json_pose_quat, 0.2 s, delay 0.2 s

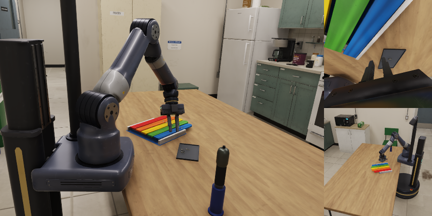R 353 312 72, 10 -47 -88, 98 20 0, 23. Base. Camera 234 -770 522, 5 95 -30, 100 -4 4
{"arm": {"position": [0.353, 0.312, 0.072], "rotation": [0.190, 0.613, 0.751, -0.155], "gripper": 0.023}, "base": [0.000, 0.000, 0.000]}

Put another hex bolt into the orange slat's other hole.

{"arm": {"position": [0.381, 0.240, 0.068], "rotation": [0.376, 0.370, 0.834, -0.164], "gripper": 0.027}}
